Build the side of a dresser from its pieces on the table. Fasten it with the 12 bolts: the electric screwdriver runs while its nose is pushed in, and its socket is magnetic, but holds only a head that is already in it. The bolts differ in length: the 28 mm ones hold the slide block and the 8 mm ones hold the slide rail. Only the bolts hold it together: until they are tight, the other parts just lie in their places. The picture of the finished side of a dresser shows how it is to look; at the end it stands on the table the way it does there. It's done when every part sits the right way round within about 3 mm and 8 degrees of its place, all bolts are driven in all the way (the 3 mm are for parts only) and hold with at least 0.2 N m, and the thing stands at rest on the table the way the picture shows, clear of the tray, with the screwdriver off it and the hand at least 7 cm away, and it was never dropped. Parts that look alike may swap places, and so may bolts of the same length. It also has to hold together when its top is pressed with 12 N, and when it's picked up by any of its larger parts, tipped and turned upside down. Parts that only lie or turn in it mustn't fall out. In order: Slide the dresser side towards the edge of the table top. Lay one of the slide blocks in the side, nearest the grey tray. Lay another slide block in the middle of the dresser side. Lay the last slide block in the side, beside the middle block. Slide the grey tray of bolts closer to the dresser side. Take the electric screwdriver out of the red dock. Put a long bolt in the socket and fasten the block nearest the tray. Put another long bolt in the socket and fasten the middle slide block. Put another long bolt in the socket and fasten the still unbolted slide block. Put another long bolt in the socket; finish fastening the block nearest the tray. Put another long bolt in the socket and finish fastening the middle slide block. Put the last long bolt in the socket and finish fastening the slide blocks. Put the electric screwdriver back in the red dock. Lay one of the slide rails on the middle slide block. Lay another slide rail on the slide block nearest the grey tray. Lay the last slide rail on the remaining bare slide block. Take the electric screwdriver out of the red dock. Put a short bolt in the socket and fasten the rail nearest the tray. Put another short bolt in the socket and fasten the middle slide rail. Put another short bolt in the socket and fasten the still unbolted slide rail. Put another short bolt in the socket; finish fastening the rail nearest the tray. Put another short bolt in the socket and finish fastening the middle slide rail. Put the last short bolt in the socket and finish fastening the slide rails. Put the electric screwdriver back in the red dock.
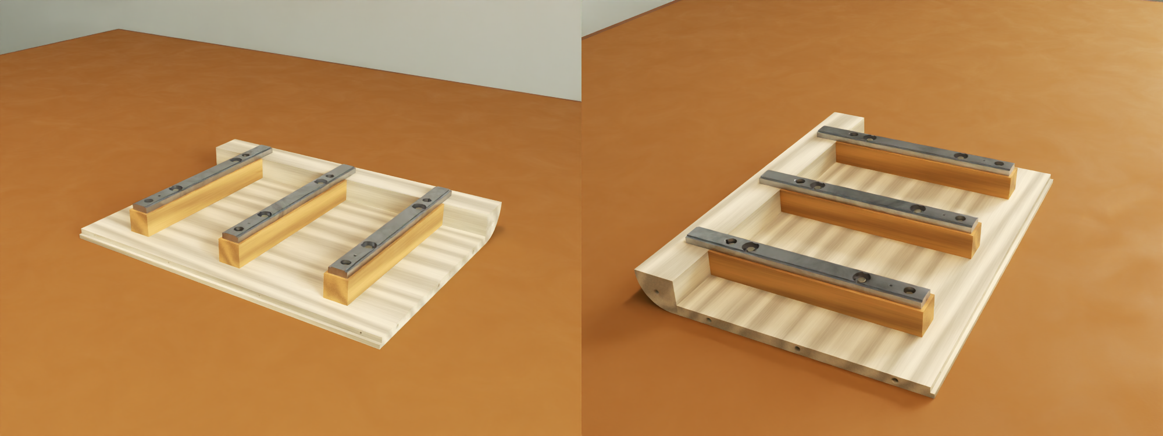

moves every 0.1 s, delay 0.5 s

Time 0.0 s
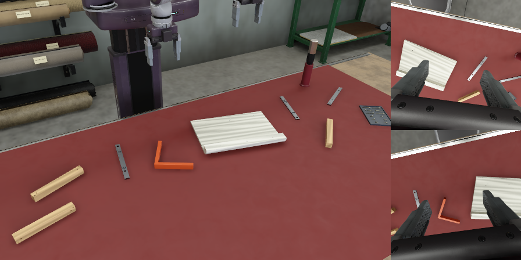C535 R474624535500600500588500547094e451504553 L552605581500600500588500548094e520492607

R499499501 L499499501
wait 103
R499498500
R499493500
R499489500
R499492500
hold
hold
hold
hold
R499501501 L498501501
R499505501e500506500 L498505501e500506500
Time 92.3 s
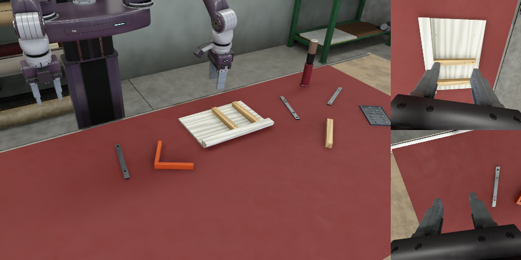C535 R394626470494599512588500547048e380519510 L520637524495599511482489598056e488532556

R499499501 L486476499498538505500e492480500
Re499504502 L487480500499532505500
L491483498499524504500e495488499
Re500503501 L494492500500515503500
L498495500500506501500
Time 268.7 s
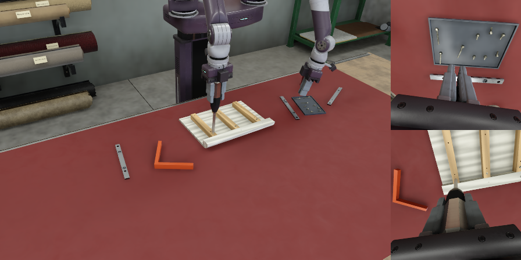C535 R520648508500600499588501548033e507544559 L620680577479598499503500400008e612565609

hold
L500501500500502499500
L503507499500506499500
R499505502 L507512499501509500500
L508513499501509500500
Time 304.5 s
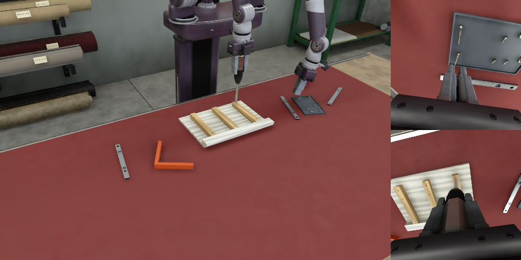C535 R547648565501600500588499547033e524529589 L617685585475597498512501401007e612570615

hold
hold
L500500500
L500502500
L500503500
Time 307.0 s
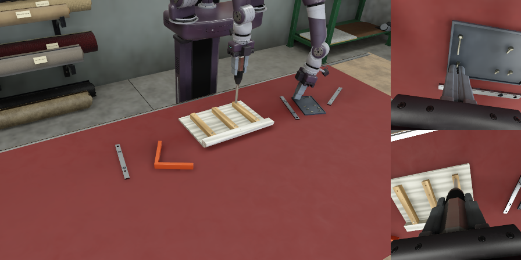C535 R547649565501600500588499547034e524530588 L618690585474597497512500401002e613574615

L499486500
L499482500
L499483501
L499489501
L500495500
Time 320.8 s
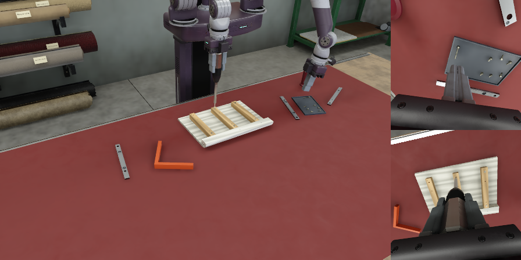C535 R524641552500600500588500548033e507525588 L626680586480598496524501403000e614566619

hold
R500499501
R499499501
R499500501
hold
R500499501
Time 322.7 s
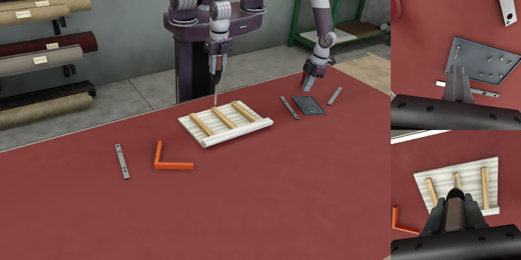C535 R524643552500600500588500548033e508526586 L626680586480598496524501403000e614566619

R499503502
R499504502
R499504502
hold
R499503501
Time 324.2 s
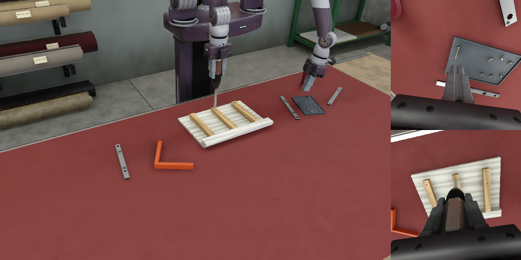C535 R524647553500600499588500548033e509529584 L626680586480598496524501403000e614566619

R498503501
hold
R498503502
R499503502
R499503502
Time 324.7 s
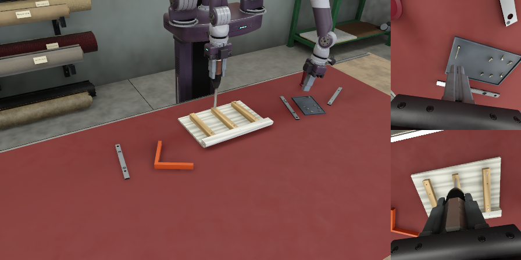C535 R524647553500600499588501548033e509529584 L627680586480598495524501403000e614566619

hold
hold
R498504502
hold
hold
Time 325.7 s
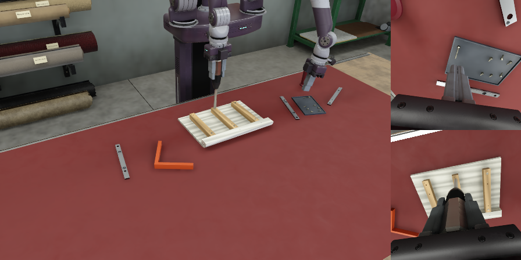C535 R524648553500600499588500548033e509530584 L626680586480598496524501403000e614566619

L505505506501501494500
L508508510502502491500
L511509512502503489500
L511510511502503489500
L508510509502502491500
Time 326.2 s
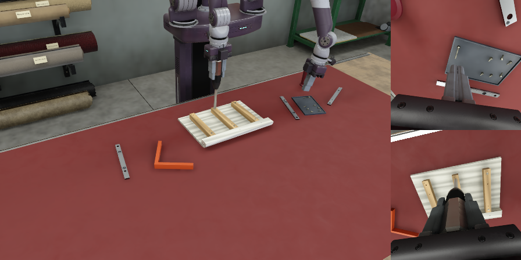C535 R524648553500600499588501548033e509530584 L627681587481598496524500403000e614566619

L504510505501501494500
L501510502
R498504502 L500507501
L500503501
hold
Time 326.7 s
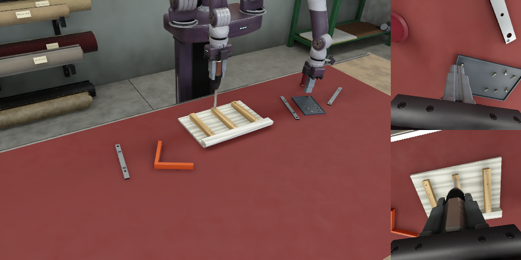C535 R524649553500600499588501548033e509530584 L632687592498600499520500402000e613568619

hold
L500499499
L500499498
L500499497
L500499497
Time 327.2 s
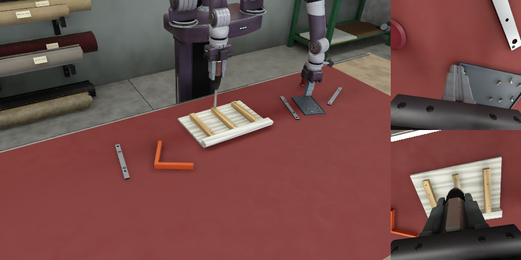C535 R524649553500600499588500548033e509530584 L633690593500600499520500402000e613570618

R499503502 L500499497
R499504502 L500499497
L500499498
hold
L499496500
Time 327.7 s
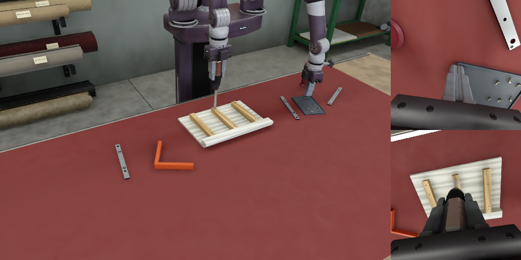C535 R524649553500600499588500548033e509530584 L633690591500600500520500402000e613571618

L497488500500501501500
L494484498500504504500
L490485495500507508500
L488488493499508510500
L488489493499508510500
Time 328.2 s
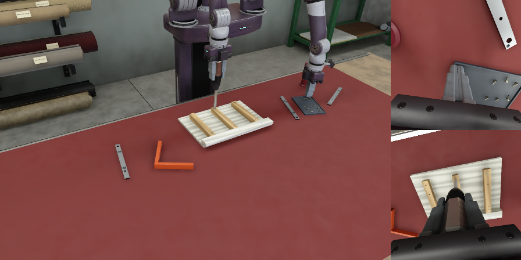C535 R524649553500600499588501548033e510530584 L633689590500600499520500402000e613570617

L490491494499507509500
L492493495499505507500
L495495497499503505500
hold
hold
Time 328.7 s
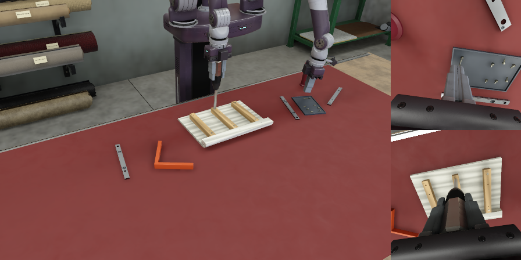C535 R524649553500600499588501548033e510530584 L628682588487599500508501400000e613566618

hold
hold
hold
hold
hold
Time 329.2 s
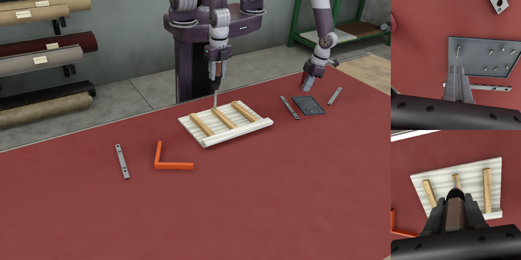C535 R524649553500600499588501548033e510530584 L626680586479598500503500400000e614567618

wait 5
L499499500500500500508
L502504500
L505512501500498500500
L506515501
L505514500499498499500
L503511500
L501509501
L500505501500500500500
L500501500
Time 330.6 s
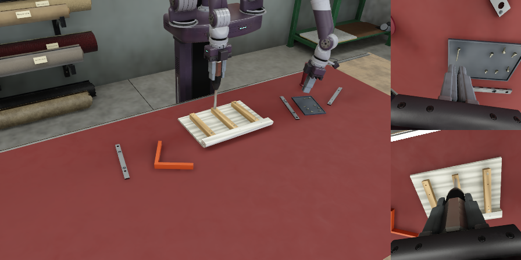C535 R524649553500600499588500548033e510530584 L627684586479598499505500400006e616571617

hold
hold
hold
L499500500
L499502500
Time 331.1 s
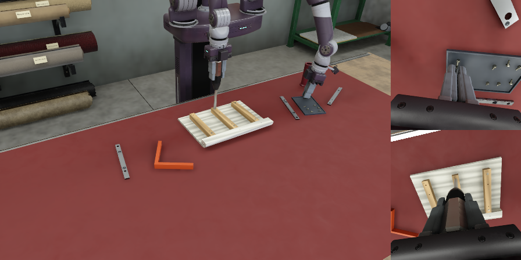C535 R524649553500600499588501548033e510530584 L629689586479598499506500400006e617574617

L500502500
L500502501
L499502501
hold
L499500500
L500501500
L500501500
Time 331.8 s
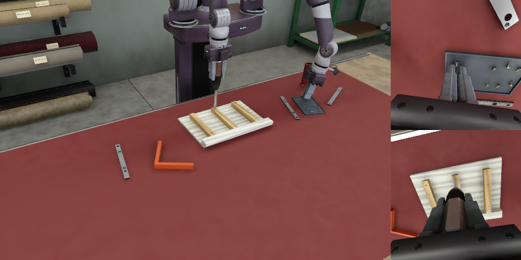C535 R524649553500600499588501548033e510530584 L629690586479598499506500400006e617575617

L499499500
hold
hold
hold
hold
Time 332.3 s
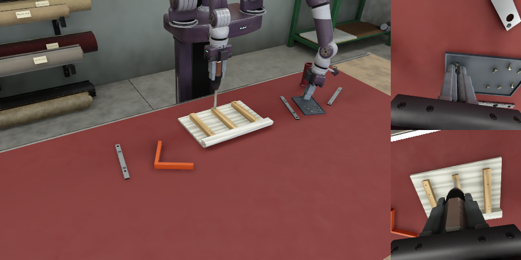C535 R524649553500600499588500548033e510530584 L629691586479598499506500400006e617576617

hold
L500499501500500500497
hold
hold
hold
hold
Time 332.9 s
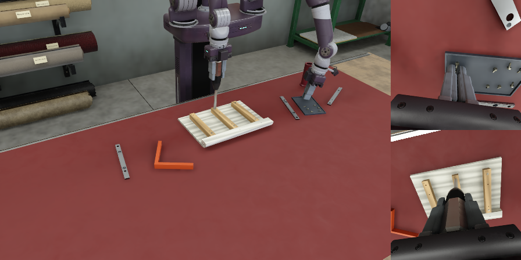C535 R524649553500600499588501548033e510530584 L629690586479598499506500400006e617576617

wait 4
L499498500
L499490499
L500483499
L500483500
L500486500
L500492500
hold
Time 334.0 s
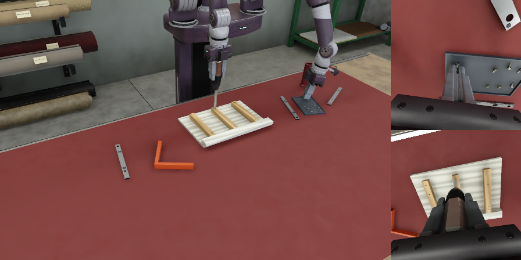C535 R524649553500600499588501548033e510530584 L629689586479598499506500400002e617575617

hold
hold
hold
hold
R495504501502500498500 L497498499501494501500
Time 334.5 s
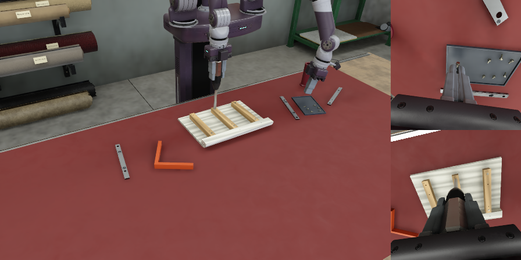C535 R524649553500600499588501548033e510530584 L629683586479598499506500400002e616570618

R490503499504500493500 L492497497502483502500
R486504497505501490500 L486495494503472503500
R482505495506501487500 L483493492504464505500
R481506495505500486500 L482493491504460507500
R483506496505500488500 L481495492505459508500
R488505498503500493500 L482495492506459508500
R494503500501500498500 L482494493507459509500
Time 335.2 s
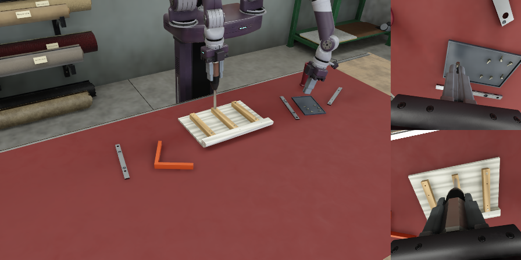C535 R521649551511599503587489548033e504531581 L626682584477597496529503404002e615569618

R497500501 L482494493507459511500
R497497501 L482494493507460511500
R496492500500500501500 L482495492508461512500
R494486500500500501500 L482495492509461513500
R495478500 L482494492509461514500
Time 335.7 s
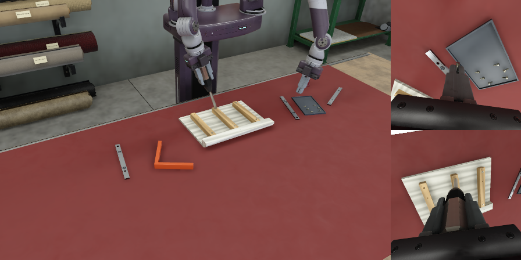C535 R514650549532594510582467546033e493535576 L616679580471595487586519453002e612565617

R499472501 L482494492509461514500
R512471503501500497500 L482494492510462515500
R532474506502500494500 L482494491510462516500
R546481508502500491500 L482494491511463516500
R552489510502500490500 L482494492512464517500
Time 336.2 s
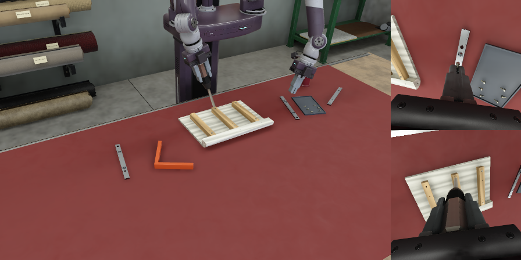C535 R512645548531595510583468546033e492531580 L606677575464591477587541528002e609563616

R552495511503500489500 L482494492512464518500
R553499512503500489500 L481494492512464519500
R551500511502501489500 L482493493512466519500
R546499510502501489500 L484493494512468518500
R538497508502500491500 L486495495510473515500
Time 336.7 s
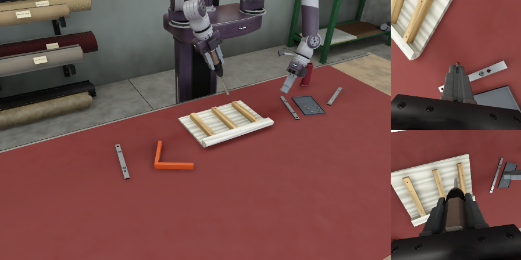C535 R529634551540591512579459545033e497527586 L596674570458585468532546583002e606561614

R528496506502500494500 L489496496507481512500
R517496503501500496500 L492497498505489508500
hold
hold
L500499501499500500500
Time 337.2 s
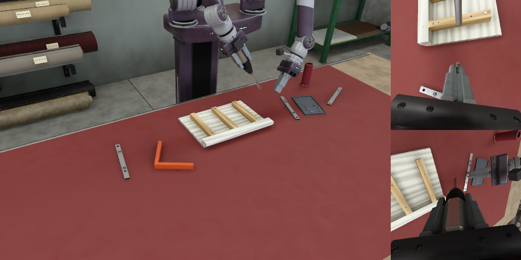C535 R555634556555582516571444543033e507531584 L587671566454579460464524590002e603560612

R500499501
R500499501500500499500
hold
hold
L499499501
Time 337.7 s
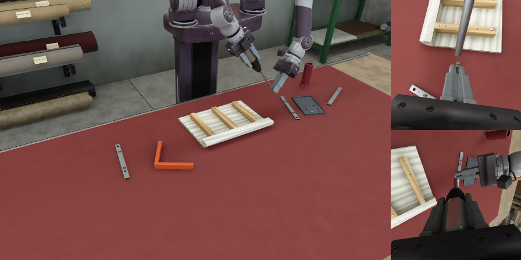C535 R559634556558580516569441542033e508531584 L585670565452578459453517587002e602561611

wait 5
R500501503
R501504505
R502505505
R503503503 L500498501
hold
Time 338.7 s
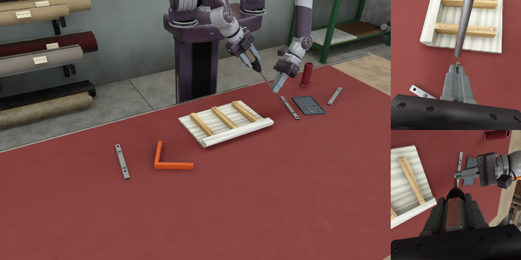C535 R559634556559579516569441542033e508532584 L585670565452577459453517587002e602561611

hold
hold
hold
R499499501
hold
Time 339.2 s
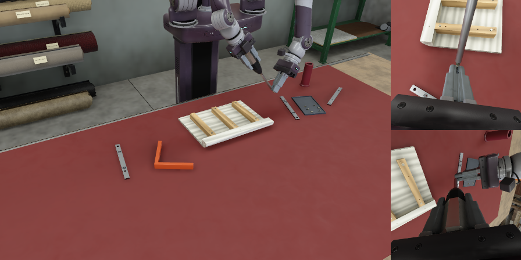C535 R561636557559579516569441542033e510533583 L585670565452577459453517587002e602560611

R499498501
hold
R500499502
R501500502
hold
R500499501503505501500
R500499501508511502500
R500500501510514503500
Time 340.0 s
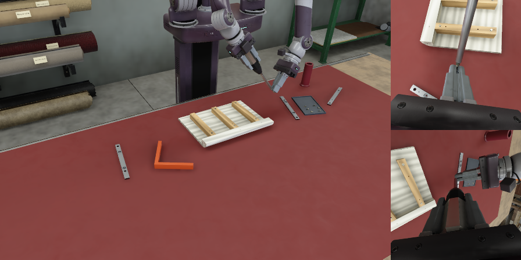C535 R560636558559579516569441542033e510533583 L585670565452577459453517587002e602560611

R500499501511515503500
R500499501511516503500
R500499501511515503500
R500499501511515503500
R500499501511515503500
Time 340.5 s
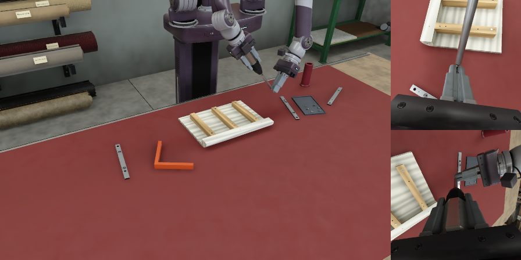C535 R561637558558579516575439527033e510533583 L585670565452578459453517587002e602560611

R500499501507510502500
R500499501503504501500
hold
hold
Re499504504
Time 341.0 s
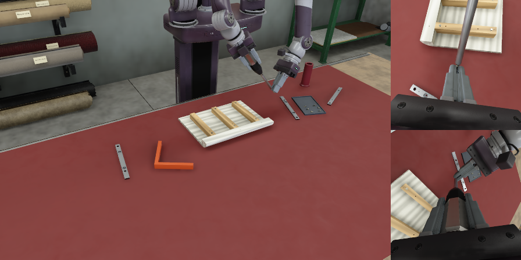C535 R561637558558580516581442491033e510533582 L585670565452578459453517587002e602560611

R499499502502503500500
R499499502506509502500
R500498501509513503500
R500500501511515503500
R500499501509512503500
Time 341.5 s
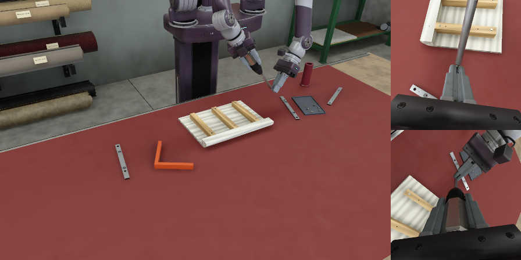C535 R561637557558580517581444486033e510533583 L585670565452578459453517587002e602561612

R500498501504506501500
R499498501501502500500
hold
hold
hold
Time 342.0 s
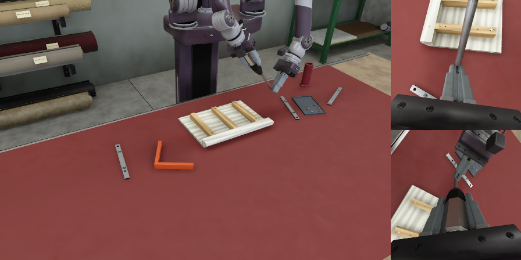C535 R561637558558580517578452460033e510533583 L585670565452577459453517587000e602561612

L499500501500500500512
hold
hold
hold
R498496501 L502496503500500499540
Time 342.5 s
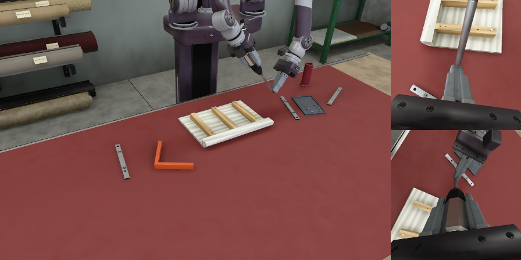C535 R561637558558580516577452459033e510533583 L585670565452577459453517587000e602560612

R493490500 L508488508500501498540
R486485498498498501500 L514482514499505496518
R476484495495494503500 L522486521499515489500
R468488493491490506500 L528492525499524482500
R465495491488487509500 L529495524499527480500
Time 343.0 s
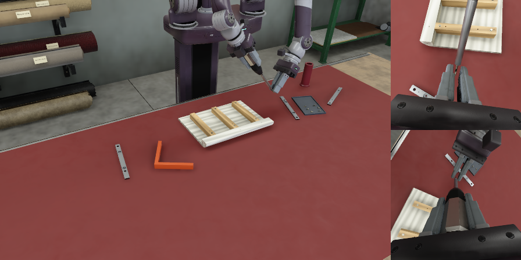C535 R561637558558580516577452459033e510533583 L586670565453578459453518587042e602560612

R463501491487484511500 L528495523500529481500
R461503490487482512500 L529496523502530482500
R460502489487481512500 L529496524503531483500
R459501489488481513500 L529497524504531485500
R460500489489480513500 L529497524504532486500
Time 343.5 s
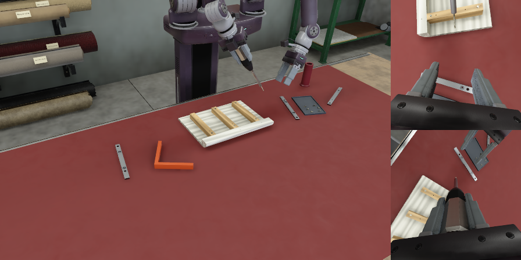C535 R545632554546588513588457479033e504528587 L599663577462588471492528596060e605551619

R461499490491480513500 L530496525505532487500
R463499492492481513500 L530496524507532489500
R467499492494483512500 L528496523508530491500
R474500493496486510500 L525496520507526492500
R480499494497490508500 L519496515506520495500
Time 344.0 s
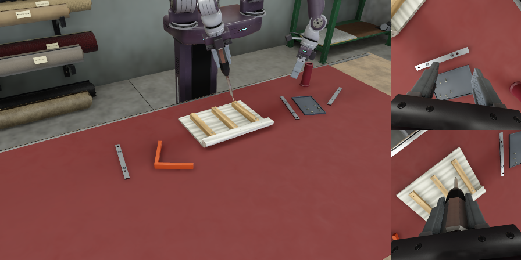C535 R524633548521598505596478520033e500525590 L615662589478597493553518583060e607546622

R486499496498493505500 L512497510504513497500
R493498498499496502500 L506498505502506498500
hold
hold
hold
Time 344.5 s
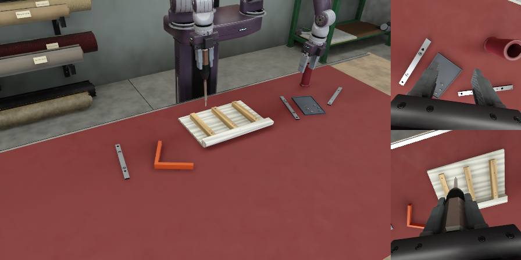C535 R510634545503600500590497544033e498525590 L628660598491599510585503552060e609545623

hold
hold
hold
hold
R496500499499500501500
R488504494
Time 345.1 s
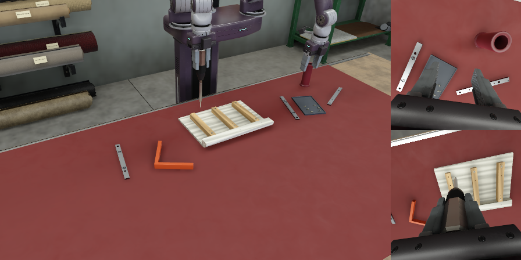C535 R508634544501600500588499547033e497525590 L629659599493599512588500548060e609545623

R485507492
R487508493
R491508496500500501500
R496508500
R499505501
R500502501
R500499501
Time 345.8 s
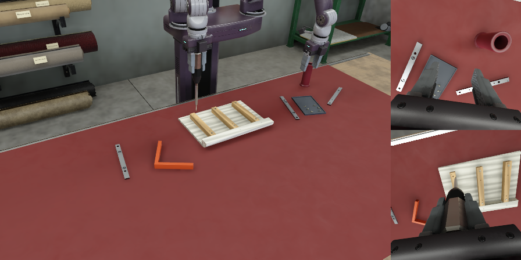C535 R502638540500600499588500547033e496527586 L629659599493599512588500548060e609545623

hold
hold
hold
hold
R500499501
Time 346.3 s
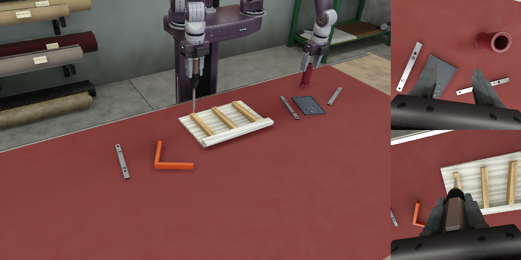C535 R502640540500600499588501547033e496528584 L629659599493599512588500548060e609545623

R500500502
R500500502
R500499501
R500499501
R500500501
hold
R500499501
R500499501
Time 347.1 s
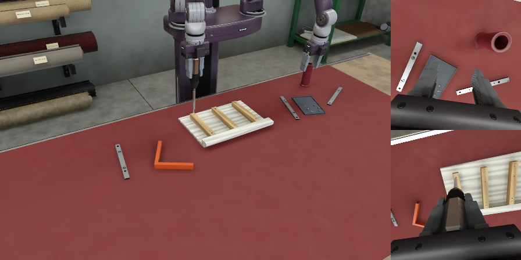C535 R502641541500600499588501547033e496529584 L629659599493599512588500548060e609545623

hold
hold
hold
hold
hold
